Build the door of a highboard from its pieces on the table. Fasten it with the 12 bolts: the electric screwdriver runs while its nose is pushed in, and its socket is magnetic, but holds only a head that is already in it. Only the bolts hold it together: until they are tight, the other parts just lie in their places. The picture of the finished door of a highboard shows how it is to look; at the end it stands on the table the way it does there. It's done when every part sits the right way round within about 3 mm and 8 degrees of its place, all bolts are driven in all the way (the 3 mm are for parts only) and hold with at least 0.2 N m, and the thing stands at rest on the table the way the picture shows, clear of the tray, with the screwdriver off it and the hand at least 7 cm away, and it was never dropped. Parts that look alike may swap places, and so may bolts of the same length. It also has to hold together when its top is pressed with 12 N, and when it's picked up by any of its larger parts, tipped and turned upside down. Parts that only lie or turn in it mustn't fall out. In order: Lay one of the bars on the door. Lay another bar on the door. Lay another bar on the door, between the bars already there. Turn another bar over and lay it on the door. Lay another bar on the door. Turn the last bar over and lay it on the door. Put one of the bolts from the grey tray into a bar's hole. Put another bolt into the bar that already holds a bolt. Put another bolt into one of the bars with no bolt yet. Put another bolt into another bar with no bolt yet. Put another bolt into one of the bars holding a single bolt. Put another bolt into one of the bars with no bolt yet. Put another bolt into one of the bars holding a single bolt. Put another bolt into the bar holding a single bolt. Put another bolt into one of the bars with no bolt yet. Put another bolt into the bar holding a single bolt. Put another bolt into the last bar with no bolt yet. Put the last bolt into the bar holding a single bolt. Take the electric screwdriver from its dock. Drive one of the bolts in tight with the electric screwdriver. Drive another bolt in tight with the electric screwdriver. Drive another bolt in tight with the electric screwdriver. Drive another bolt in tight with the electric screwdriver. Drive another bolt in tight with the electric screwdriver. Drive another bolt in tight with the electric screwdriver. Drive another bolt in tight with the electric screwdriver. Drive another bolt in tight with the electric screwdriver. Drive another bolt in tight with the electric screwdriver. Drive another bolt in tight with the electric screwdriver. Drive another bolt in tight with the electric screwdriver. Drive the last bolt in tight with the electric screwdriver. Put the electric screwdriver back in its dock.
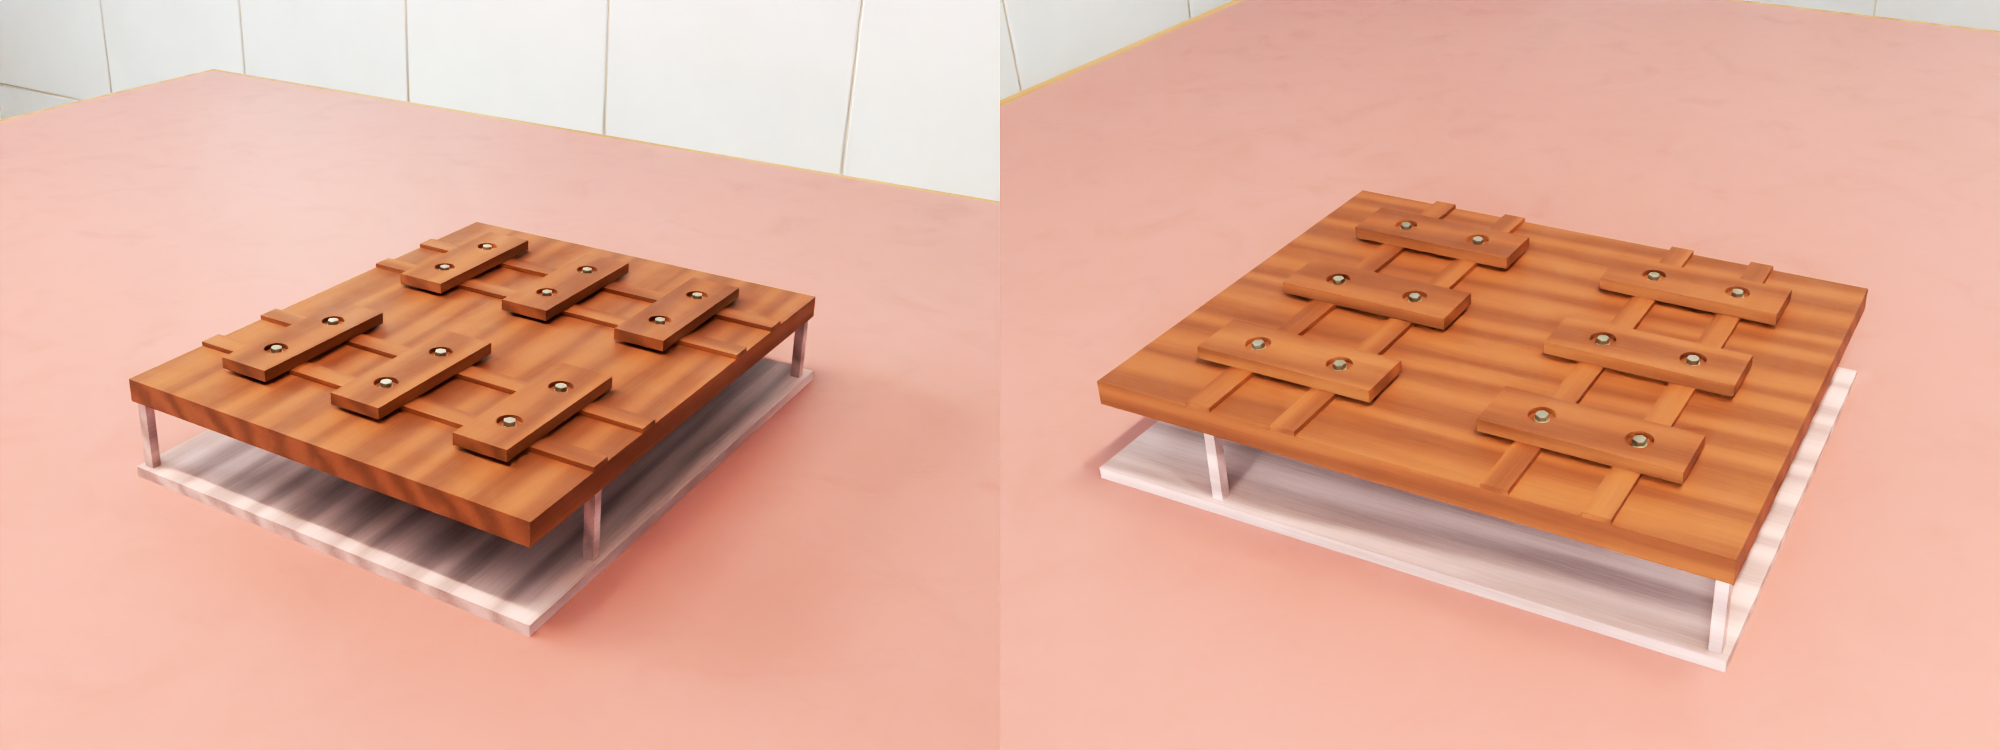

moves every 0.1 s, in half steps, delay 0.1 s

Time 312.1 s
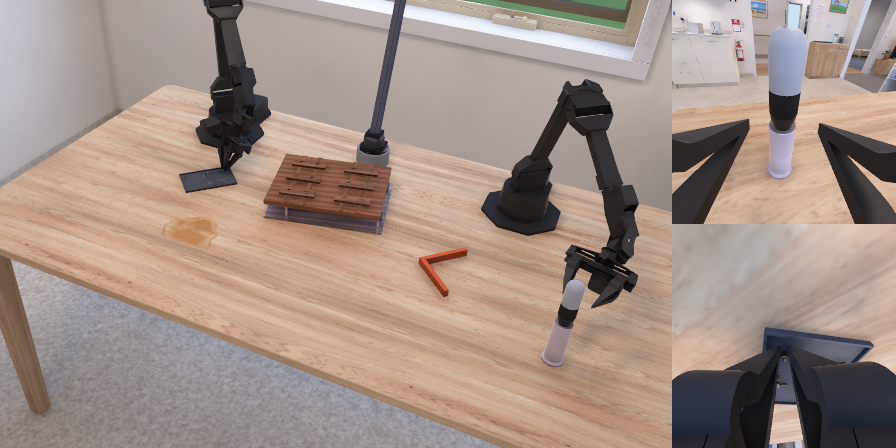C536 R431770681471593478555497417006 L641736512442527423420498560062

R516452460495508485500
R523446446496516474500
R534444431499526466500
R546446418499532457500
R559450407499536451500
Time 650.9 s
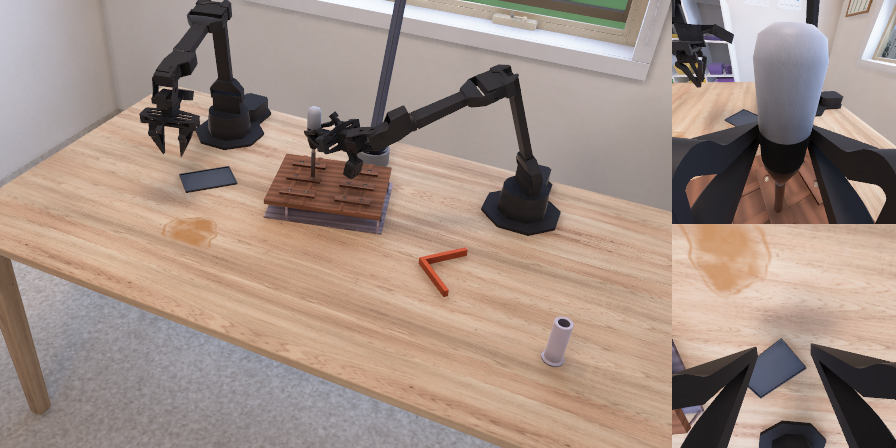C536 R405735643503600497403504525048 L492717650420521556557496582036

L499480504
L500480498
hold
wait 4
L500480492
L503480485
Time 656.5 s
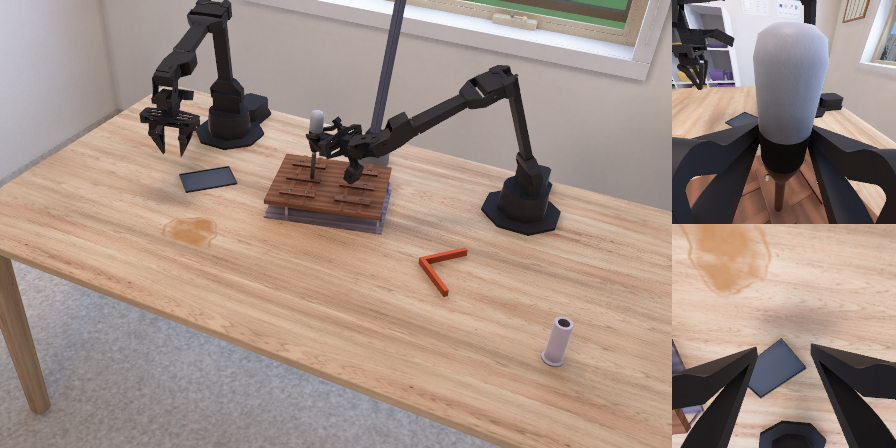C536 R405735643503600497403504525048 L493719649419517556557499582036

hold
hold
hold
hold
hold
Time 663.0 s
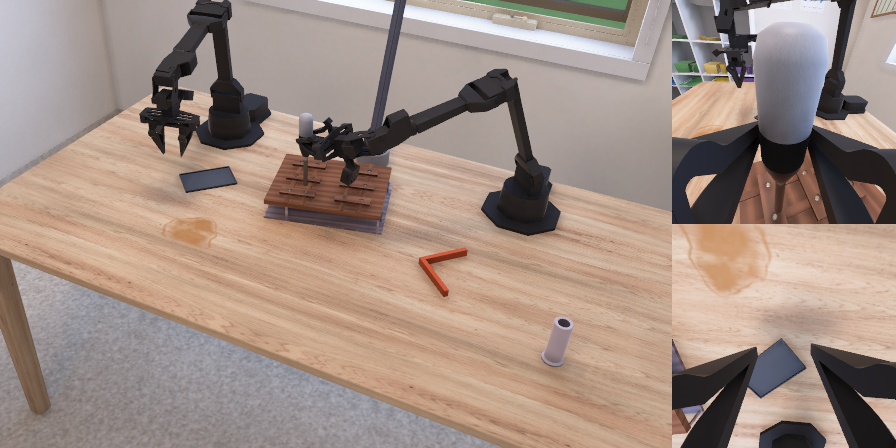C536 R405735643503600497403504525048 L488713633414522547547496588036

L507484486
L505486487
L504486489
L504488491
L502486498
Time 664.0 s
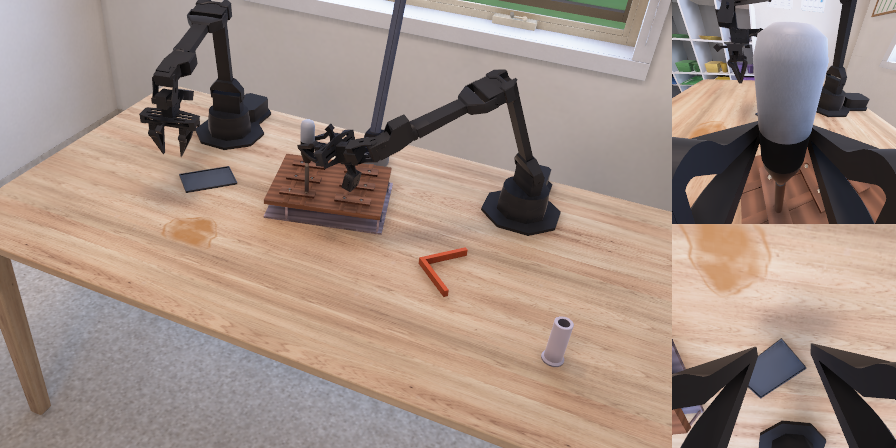C536 R405735643503600497403504525048 L489717631414521546547496588036

L500474492
L494476510
L492476518
L492476520
L496478511
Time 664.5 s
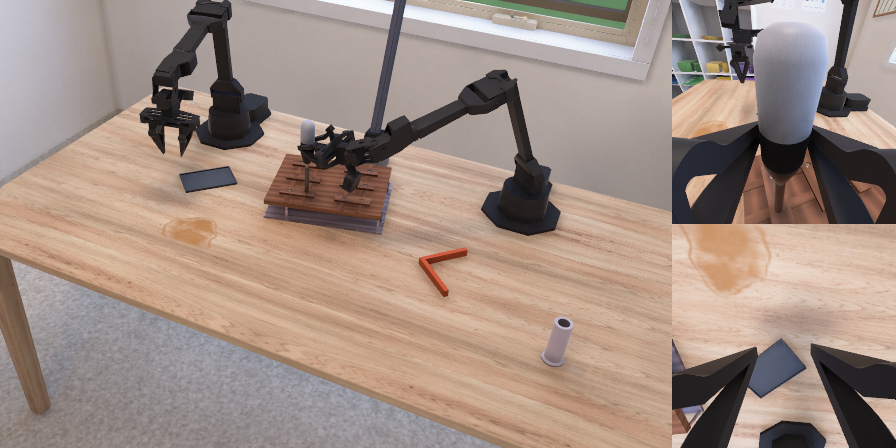C536 R405735643503600497403504525048 L489717630414521546546496589036

L501478496
L504478489
L504478489
L501478496
L497478507
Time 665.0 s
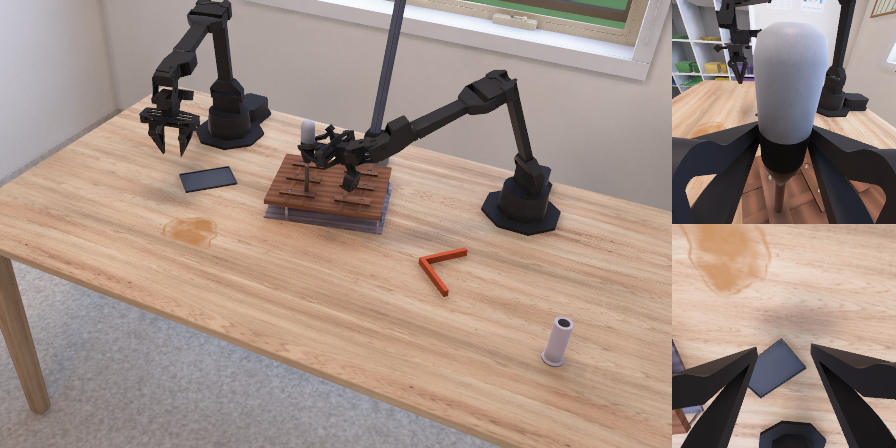C536 R405735643503600497403504525048 L489717631414521547547497588036

L496480511
hold
L499480506
L500480502
L502482500
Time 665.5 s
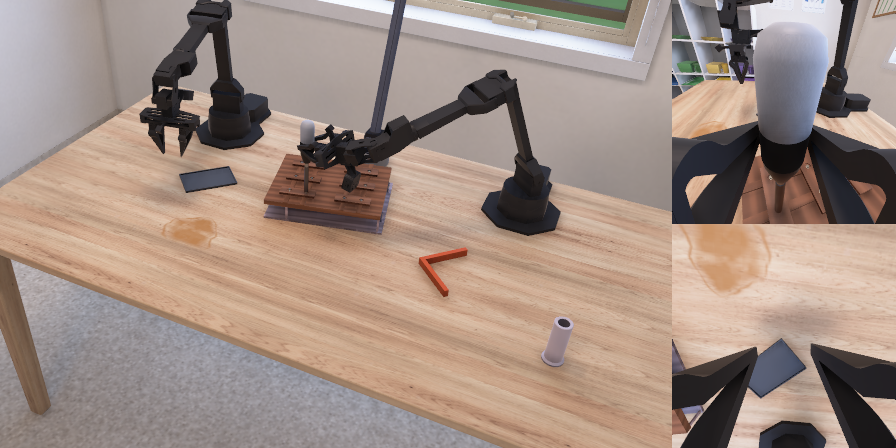C536 R405735643503600497403504525048 L489717631414521546546497589036

hold
hold
hold
hold
hold
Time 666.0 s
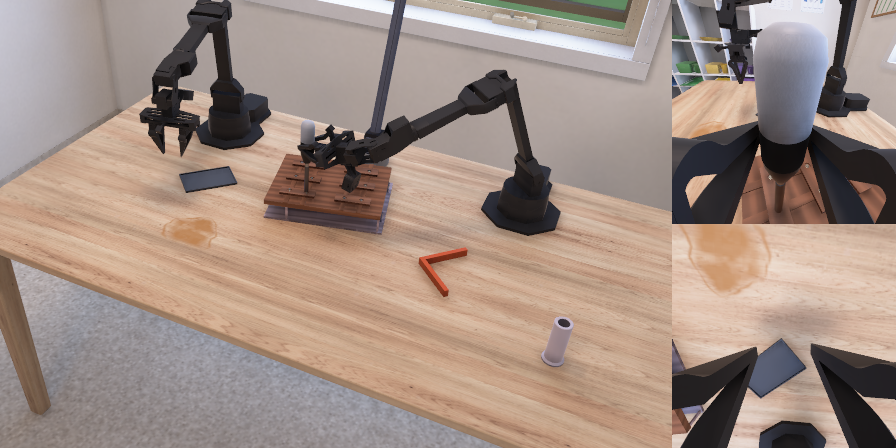C536 R405735643503600497403504525048 L489717631414521546547497588036

L502484500
L504490501
L508498500
L511506502
L511512502
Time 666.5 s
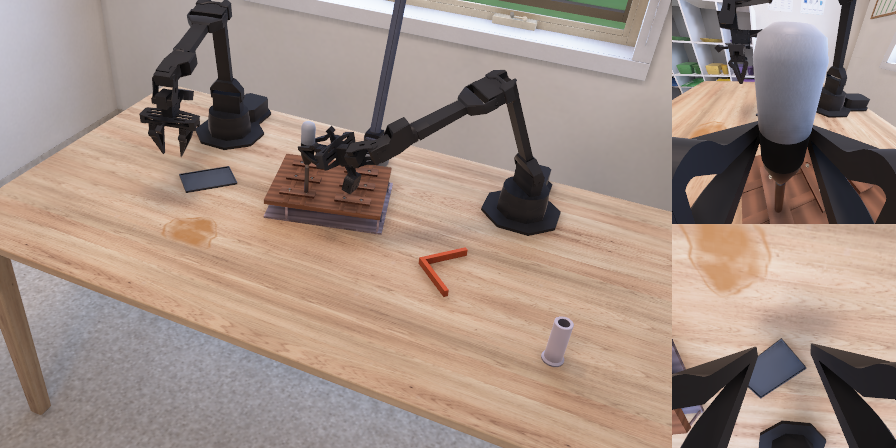C536 R405735643503600497403504525048 L489718631413520546546497589036

L509518502
L507518505
hold
L505516505
hold
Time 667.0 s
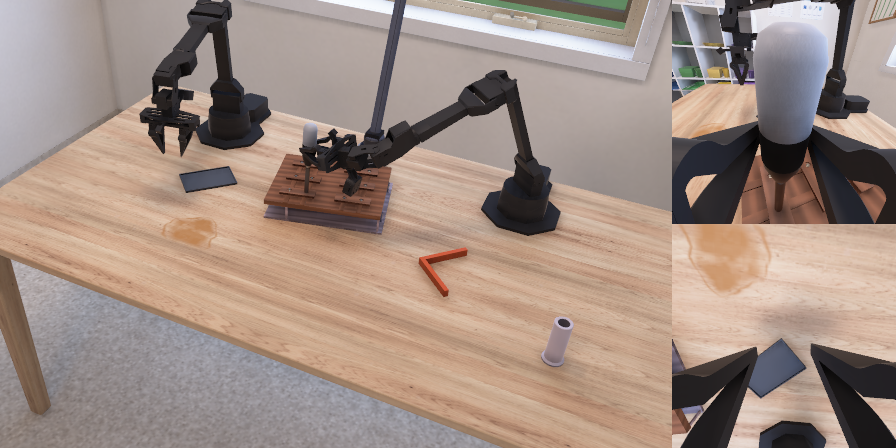C536 R405735643503600497403504525048 L490719630413517546546497589036

L506516507
hold
hold
hold
L503516505
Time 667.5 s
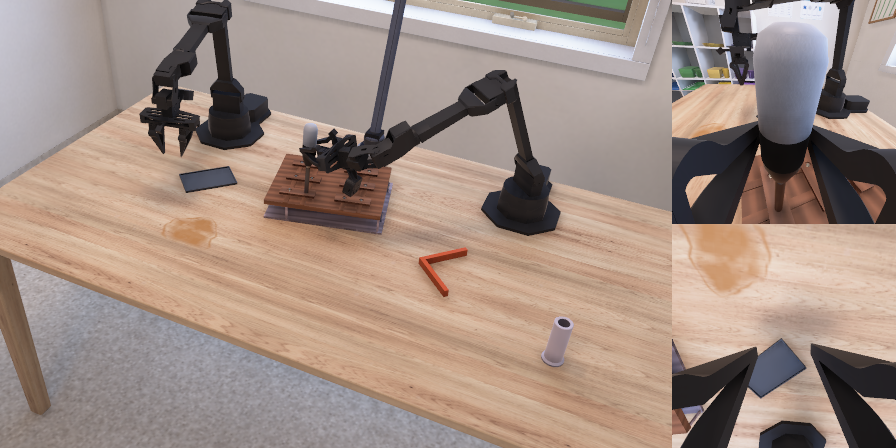C536 R405735643503600497403504525048 L490719630413517546546497589036

L503518505
hold
hold
L503520505
L505520505
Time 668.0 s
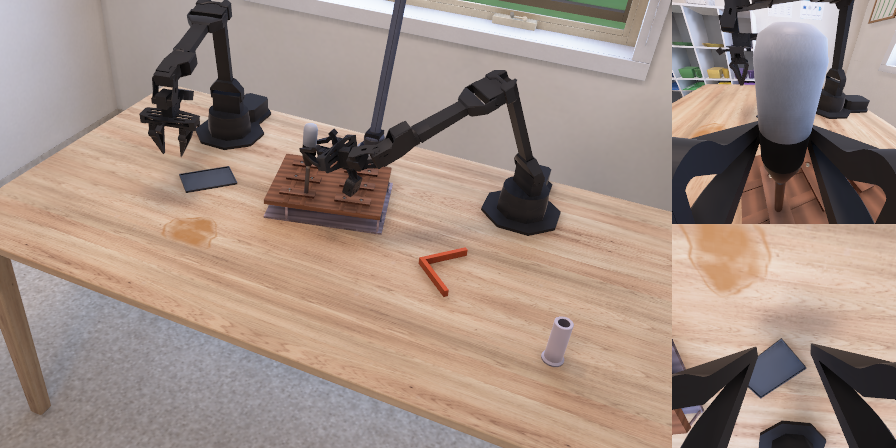C536 R405735643503600497403504525048 L490719630413517546546498589036

hold
hold
hold
hold
L505520505
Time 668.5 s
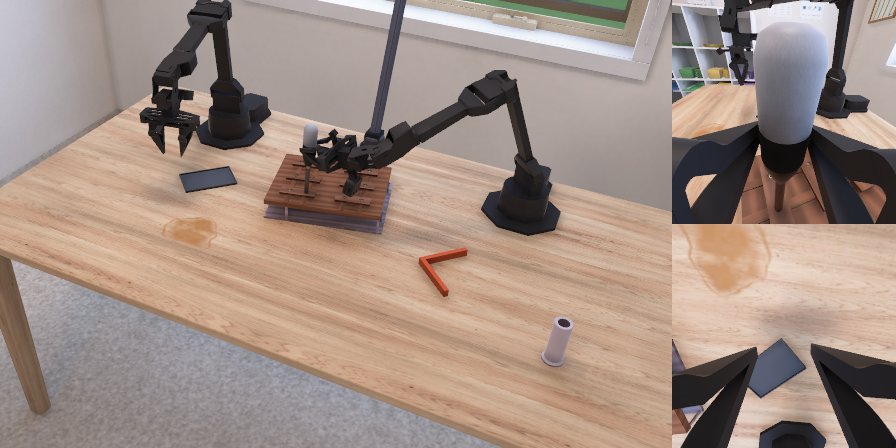C536 R405735643503600497403504525048 L490719630413517546546498589036

hold
hold
L503520505
hold
L501522506
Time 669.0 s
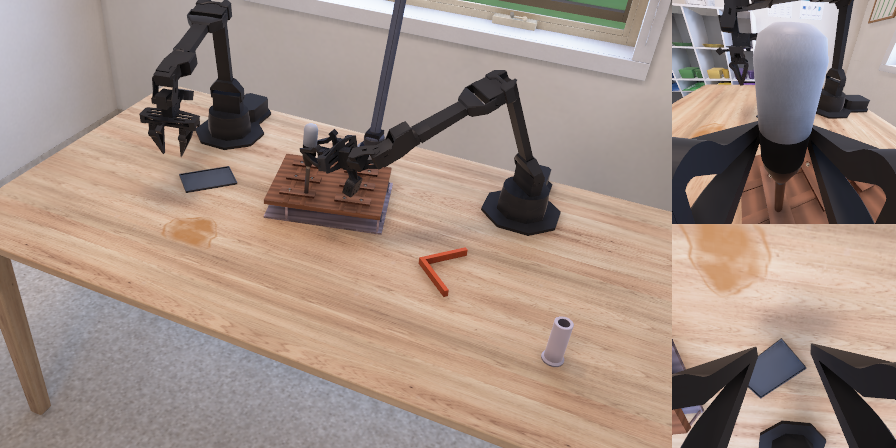C536 R405735643503600497403504525048 L490719630413517546546498589036

hold
hold
hold
hold
hold
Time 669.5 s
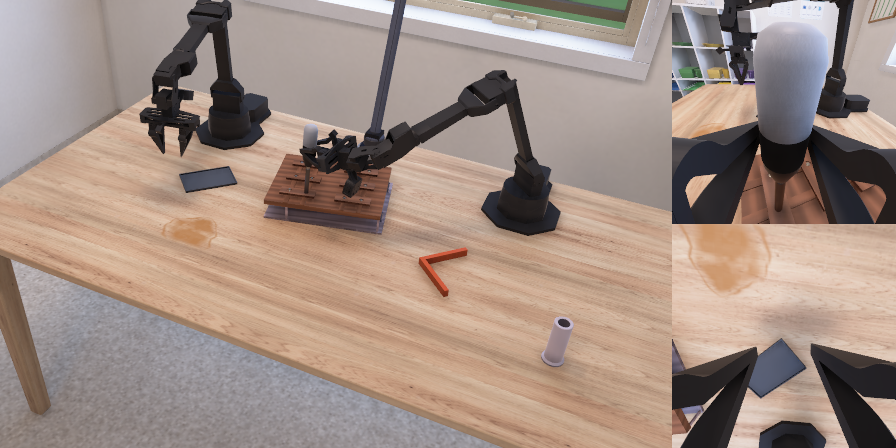C536 R405735643503600497403504525048 L490720630413517546546498589036

hold
hold
hold
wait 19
L503494505498502500500
L503444503496500511500
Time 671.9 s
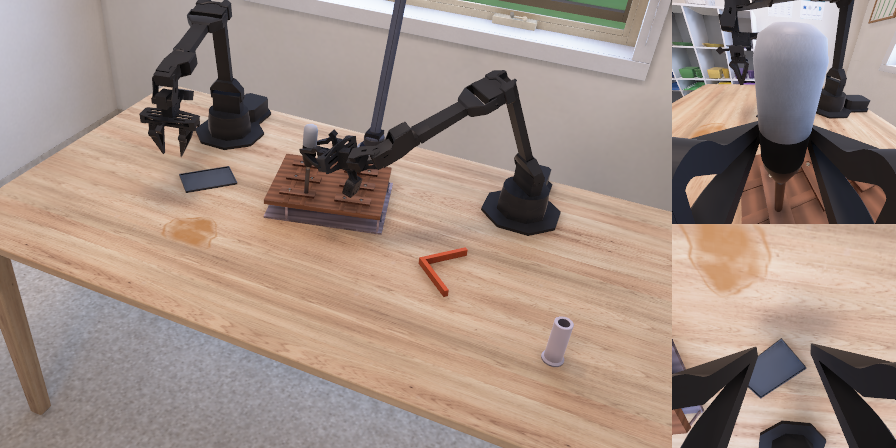C536 R405735643503600497403504525048 L490720630413517546546498589036

L502410502496500517500
L502404502496500519500
L500398502
L499388506
L488386509500502516500
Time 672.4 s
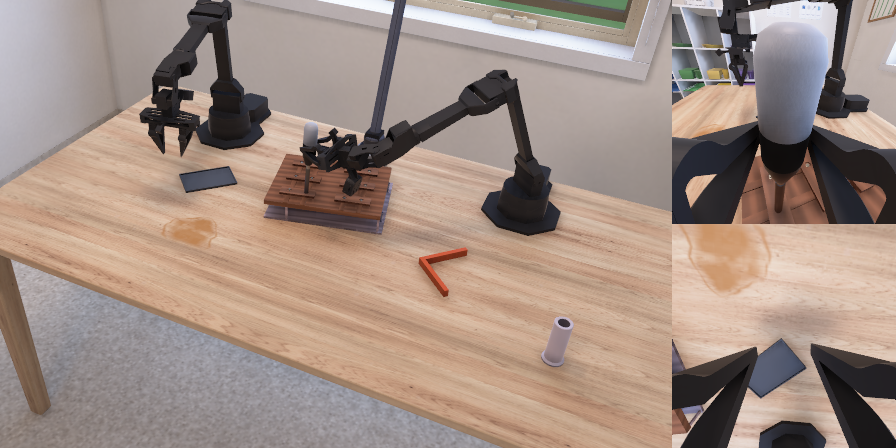C536 R405735643503600497403504525048 L490719630413517546546499589036

L469398515500502510500
L451424521499504504500
L438440526498506502500
L437456528498506502500
L446458524499506504500
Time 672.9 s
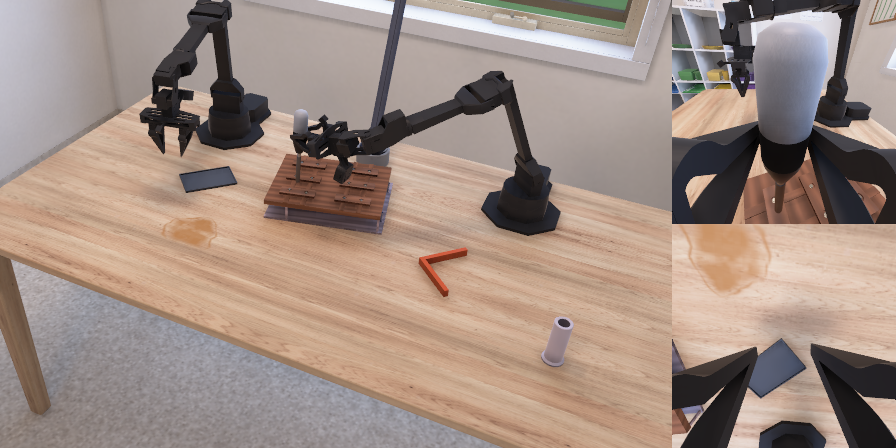C536 R405735643503600497403504525048 L483710632414518547547497588036

L463464518499504504500
L480476513499502504500
L492484508499500504500
L495480507
L497474507
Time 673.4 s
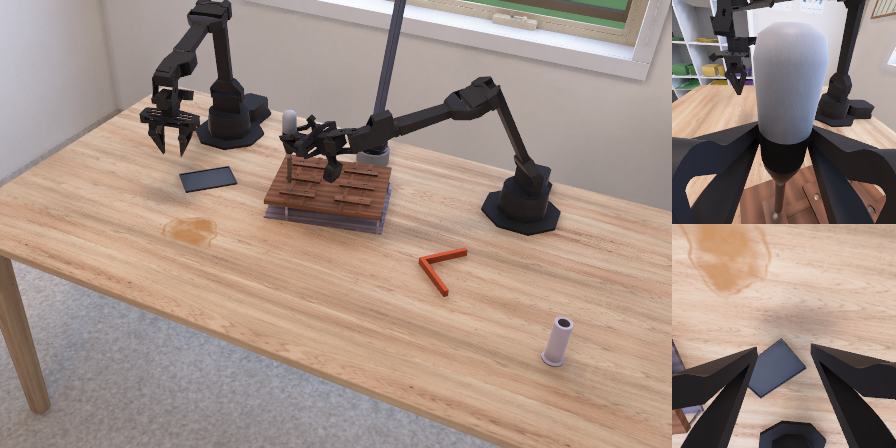C536 R405735643503600497403504525048 L477712634415520548549496587036

hold
L500470508501502506500
hold
hold
hold
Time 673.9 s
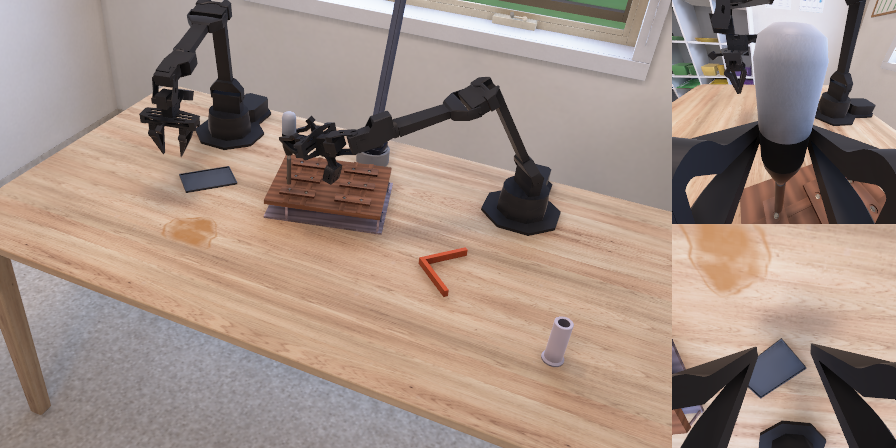C536 R405735643503600497403504525048 L477713634415521548549497587036

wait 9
L501466504
L503472497
L508480490
L509486486
L507488484
L500484492
L497478503
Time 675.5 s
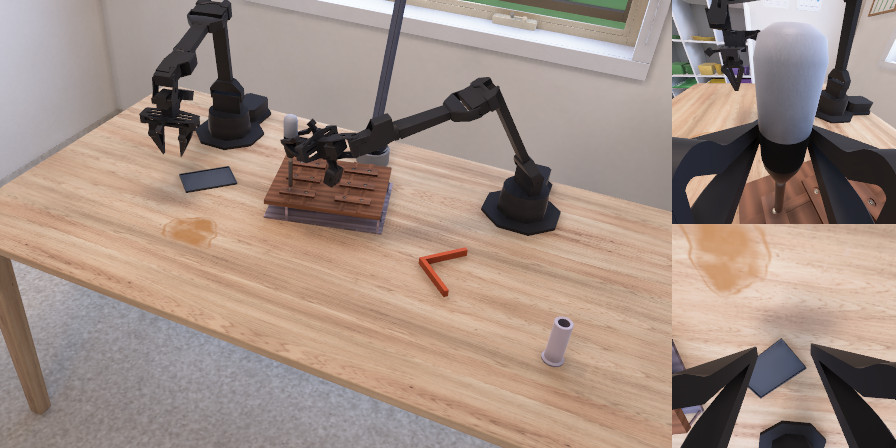C536 R405735643503600497403504525048 L478716634416521549550497587036

L498472498
L502470489
L503472487
hold
L500474498
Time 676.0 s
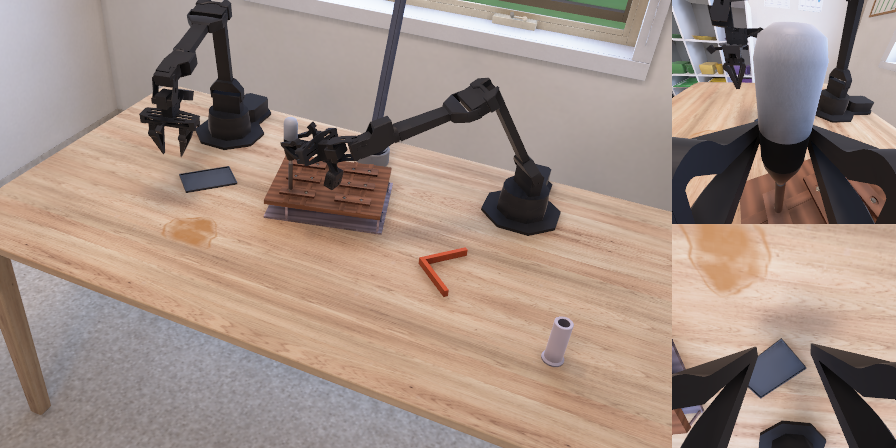C536 R405735643503600497403504525048 L478717633416521549550496587036

L497474513
L496476517
hold
L503476505
L508476490
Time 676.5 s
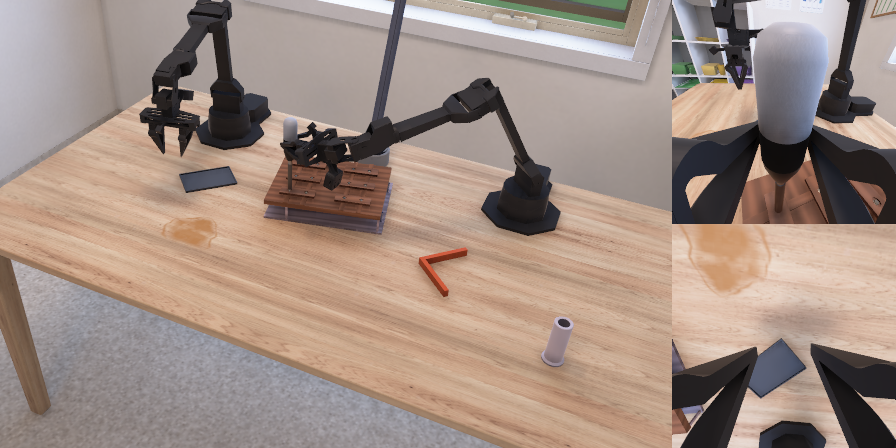C536 R405735643503600497403504525048 L478717633415520548549496587036

L507472486
L506472489
L502472502
L499474513
hold
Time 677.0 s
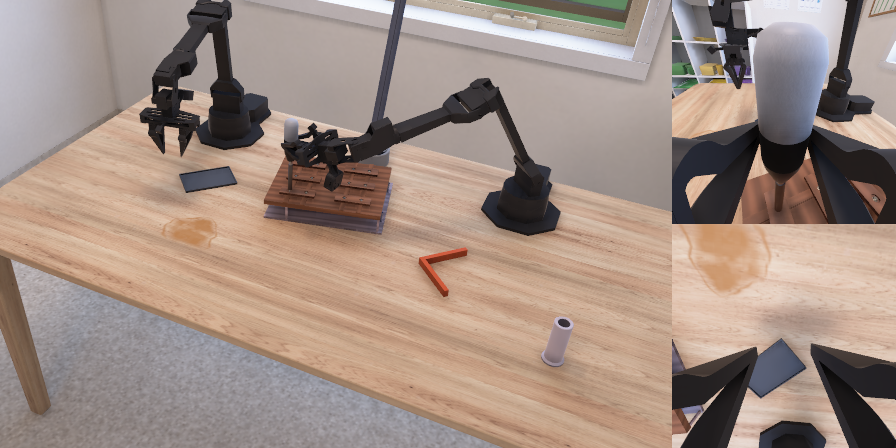C536 R405735643503600497403504525048 L478717633415520549550497587036

hold
L502476510
L503476505
hold
hold
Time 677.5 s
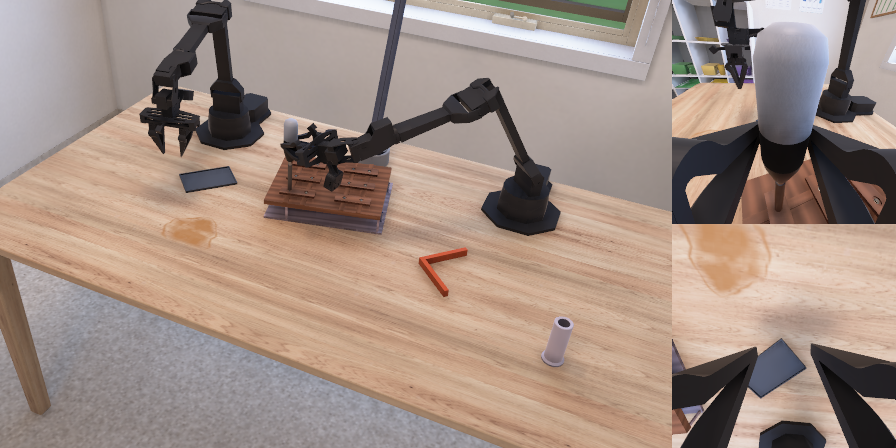C536 R405735643503600497403504525048 L478717633415520548549496587036

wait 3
L503478505
L503486505
L505494505
L507500505
L507506505
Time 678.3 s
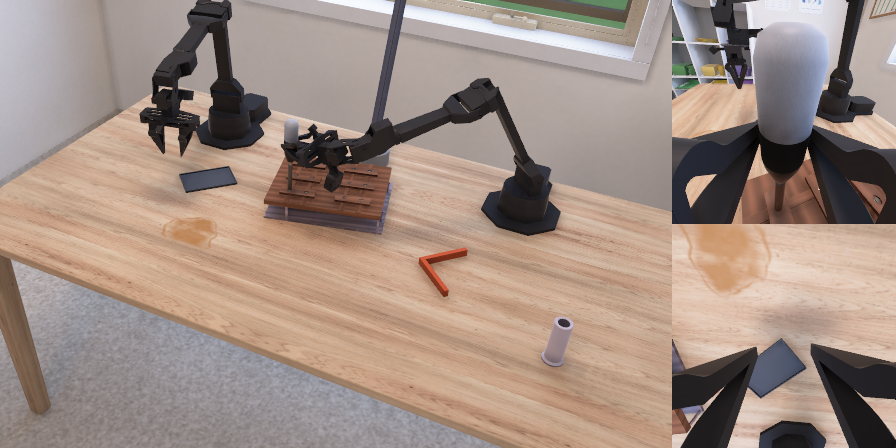C536 R405735643503600497403504525048 L479718633415519549549497587036

L508510507
L508514507
L508514507
L506516507
L504516507
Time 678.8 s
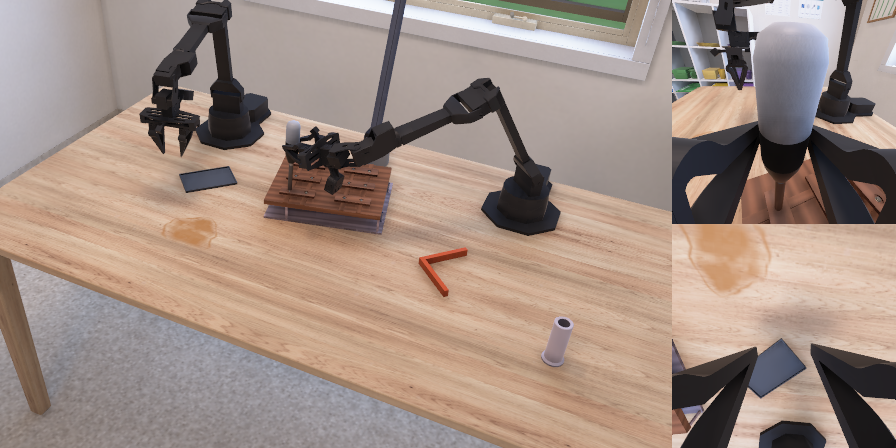C536 R405735643503600497403504525048 L479718632414517548549497587036

hold
L502518508
hold
hold
hold
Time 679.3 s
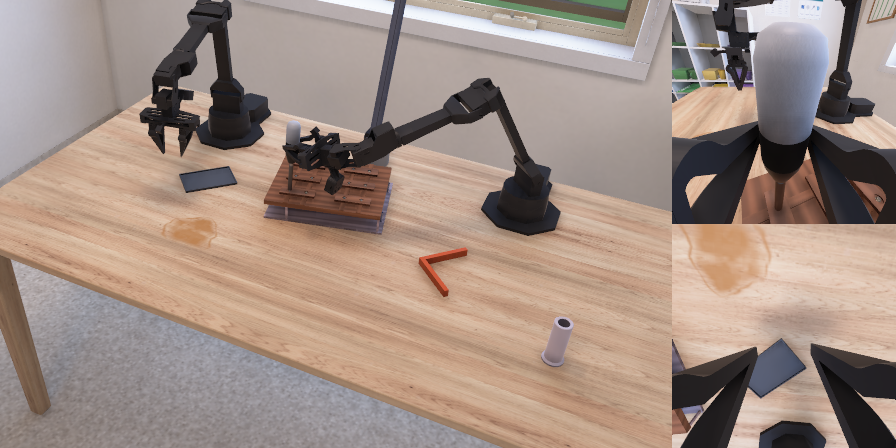C536 R405735643503600497403504525048 L479719632414516548549498587036

L502520508
hold
hold
L501520506
hold
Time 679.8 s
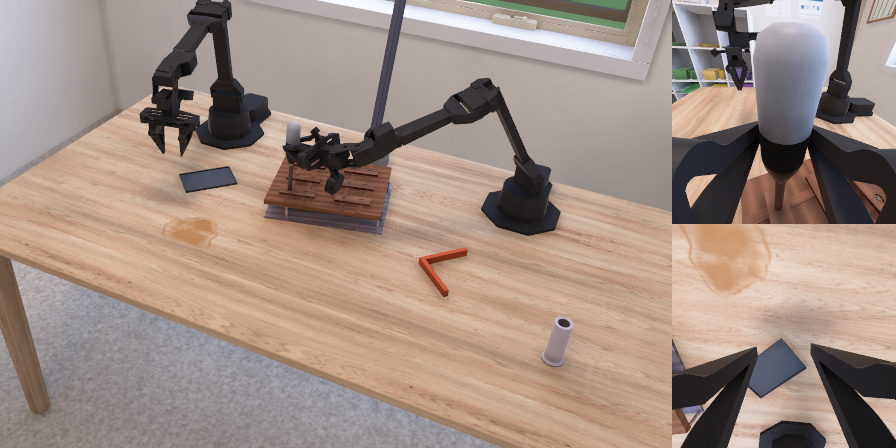C536 R405735643503600497403504525048 L479719632414516548549498587036

L501520506
hold
L501520506
L501522506
hold
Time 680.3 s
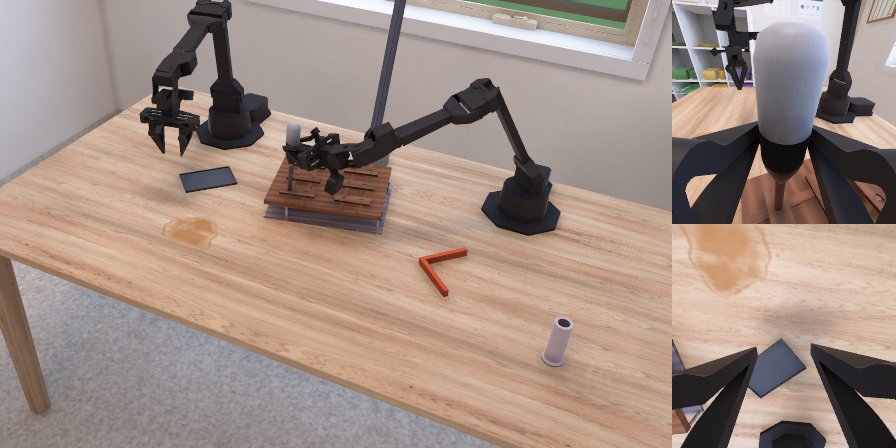C536 R405735643503600497403504525048 L479719632414516548549498587036

hold
L502522508
hold
hold
L502522510
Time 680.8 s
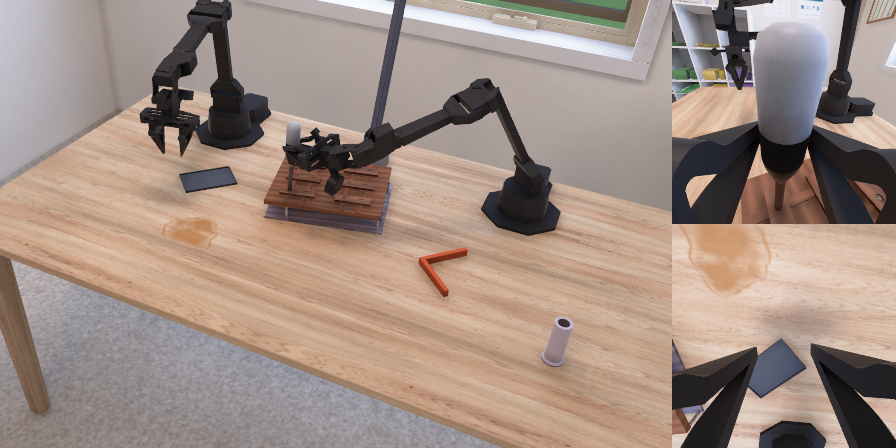C536 R405735643503600497403504525048 L479719632414516548549498587036

L502524508
hold
hold
hold
hold
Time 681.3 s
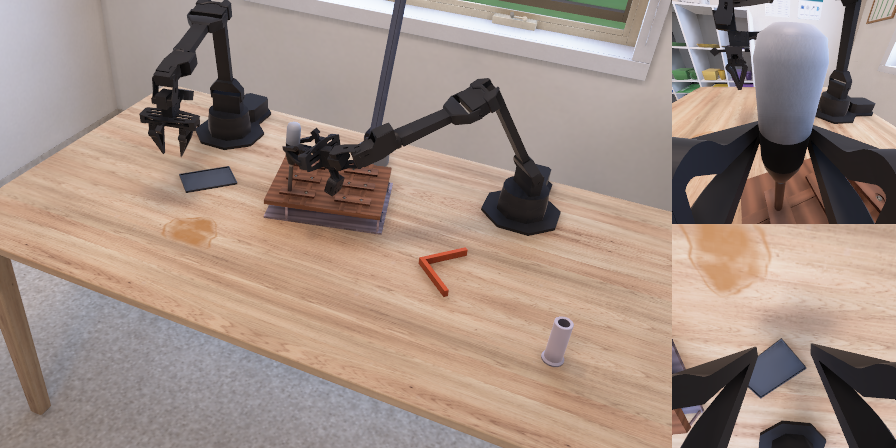C536 R405735643503600497403504525048 L479719632414516548549498587036

hold
hold
hold
hold
hold
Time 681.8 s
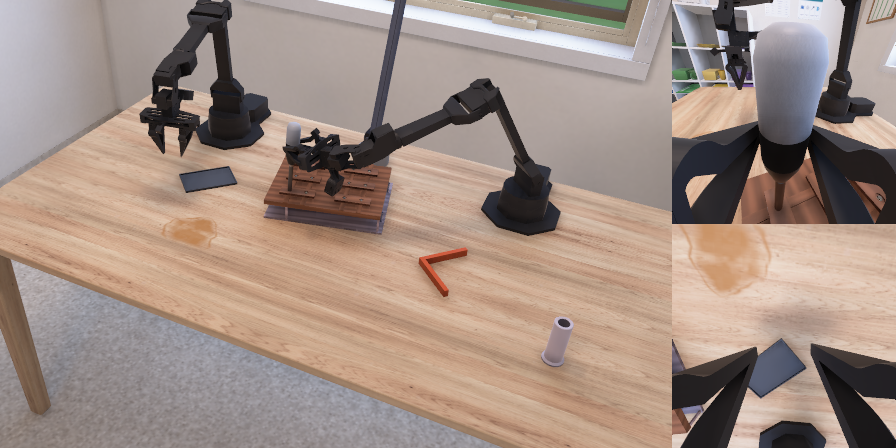C536 R405735643503600497403504525048 L479719632414516548549498587036

hold
hold
hold
hold
hold
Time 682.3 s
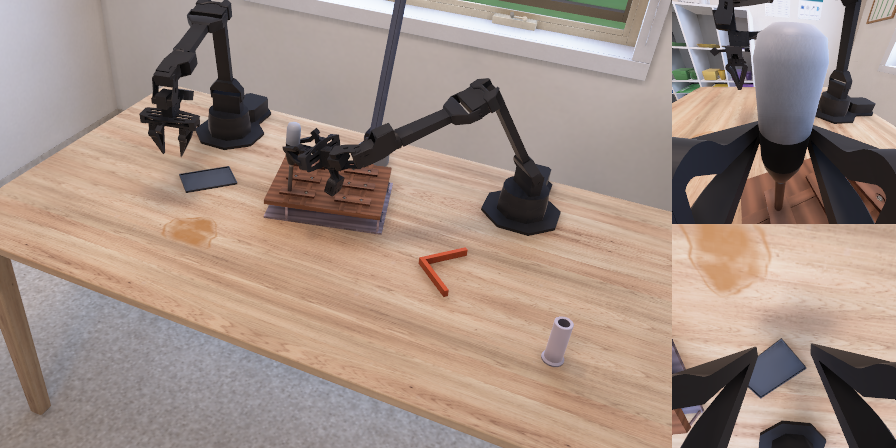C536 R405735643503600497403504525048 L479719632414516548549498587036

hold
hold
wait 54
L504488507497502503500
L503426505497500513500
L505394503496500519500
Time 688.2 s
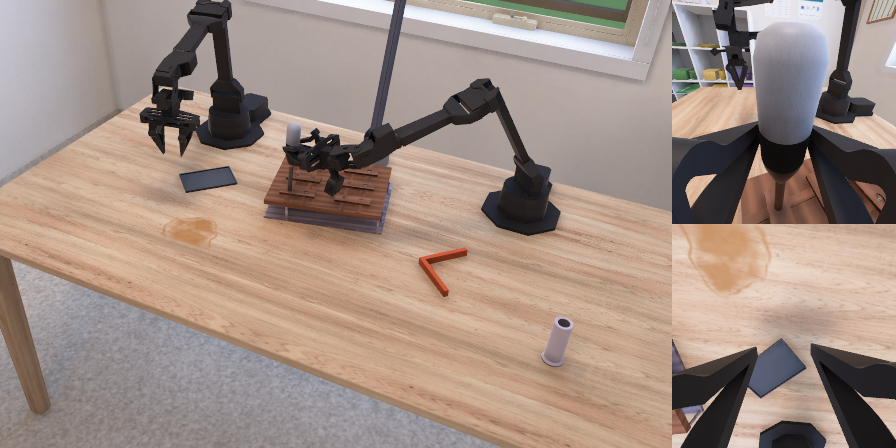C536 R405735643503600497403504525048 L479719632414516548549498587036

L505388503
L504384501
L506374499
L508370492498498521500
L512378479498496519500
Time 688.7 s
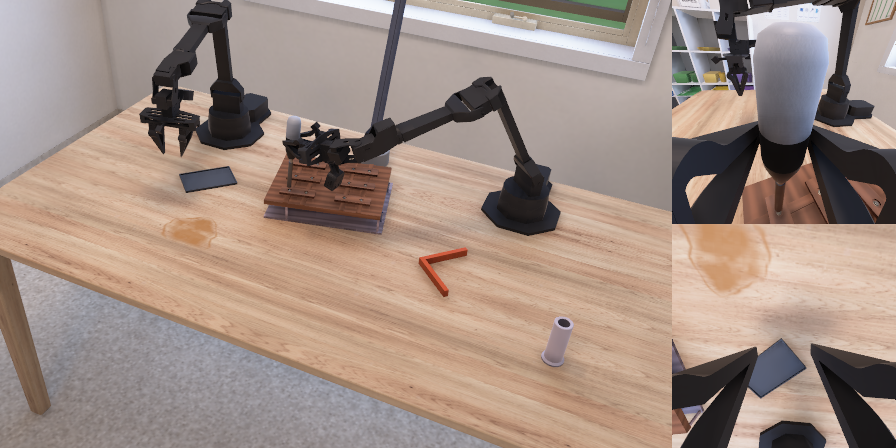C536 R405735643503600497403504525048 L480714632414515548549499587036

L519390455499490515500
L529406426498486511500
L536416396498480511500
L544426374498474511500
L551430360498472509500
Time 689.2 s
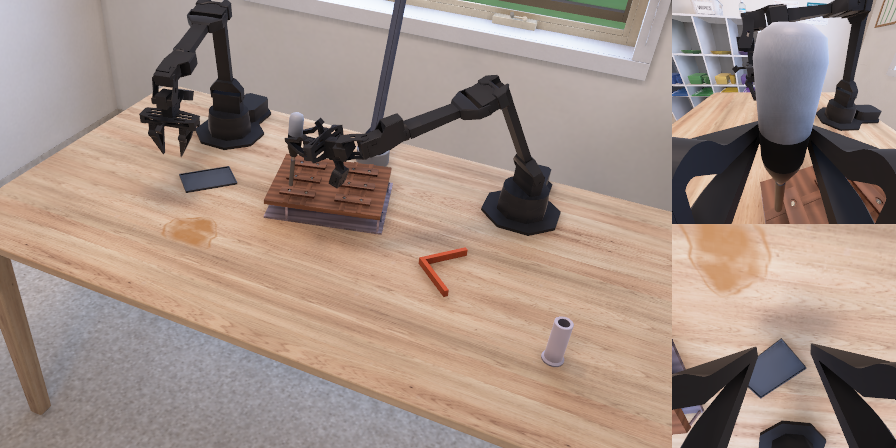C536 R405735643503600497403504525048 L482709622411515543543499590036

L556428353498470511500
L560426354498470511500
L563426359498472511500
L567428365496472511500
L569430368496472511500
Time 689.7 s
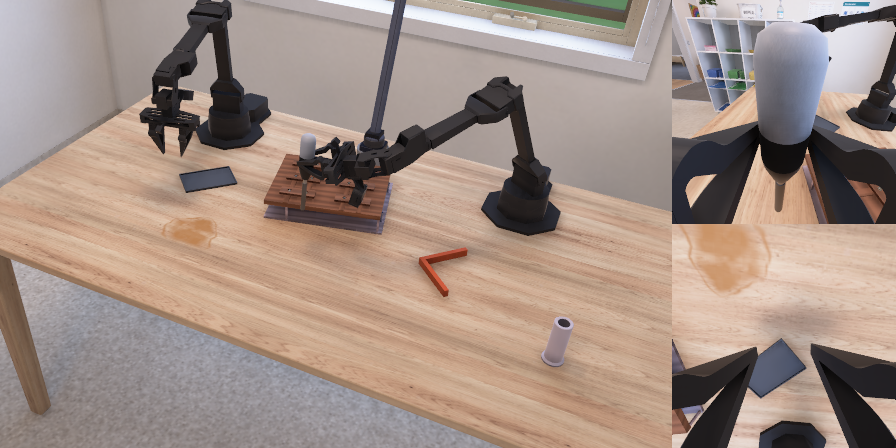C536 R405735643503600497403504525048 L491708593405516525525498597036

L576432369496472509500
L582436369496472509500
L589438372494470510500
L594436377494470510500
L599434384494470510500
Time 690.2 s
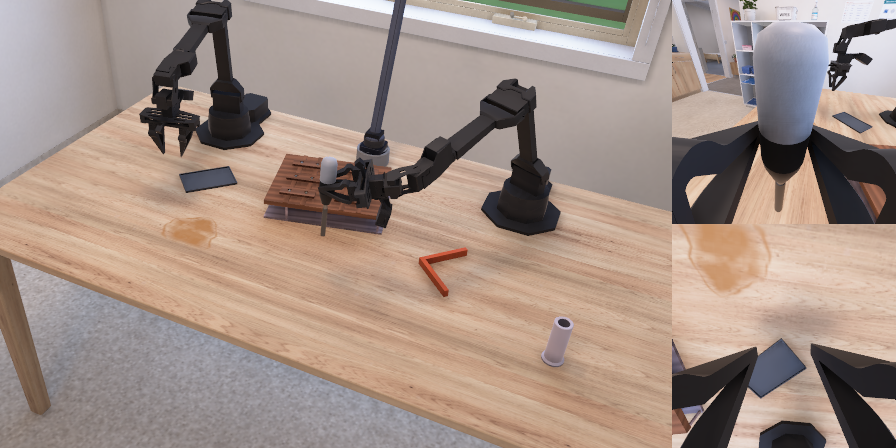C536 R405735643503600497403504525048 L505708567402518507506497600036

L605430389494470510500
L609430392492470510500
L613432397492470510500
L616432403492472508500
L619430408492472508500
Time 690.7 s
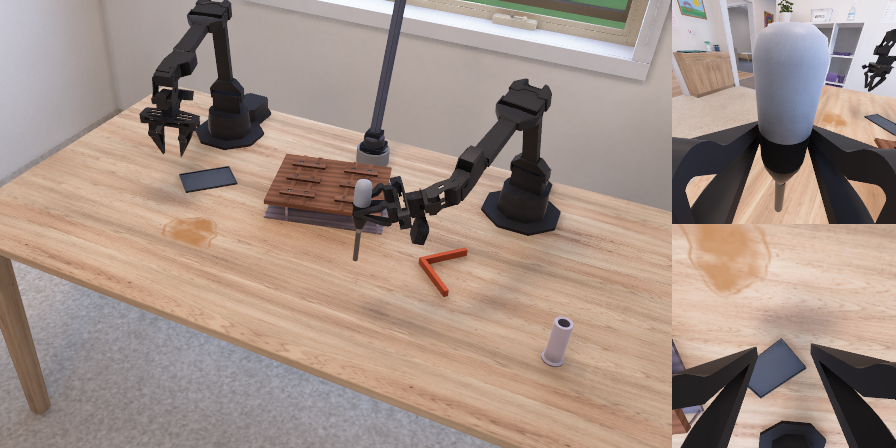C536 R405735643503600497403504525048 L525708544403518487486497599036

L625428415492470508500
L631430418492470508500
L636432419491468506500
L640432420491468506500
L639434426491470506500
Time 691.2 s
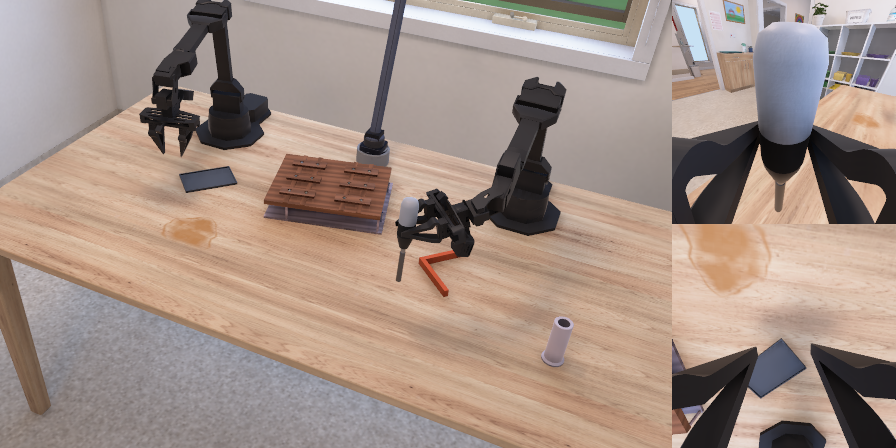C536 R405735643503600497403504525048 L548706525407519468467498594036

L638436437493470506500
L636438448493472506500
L638440455493470504500
L642438458491470504500
L649438459491468504500
